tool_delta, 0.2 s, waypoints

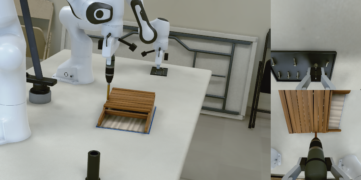R -67 504 1747, 0 100 1, -14 1 -99, 37. L 194 726 2461, 0 100 0, 11 0 99, 2. Camera 751, 3 34 94, 100 -8 0

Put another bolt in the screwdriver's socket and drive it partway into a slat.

R500500502500500500465 L501475482501500499499
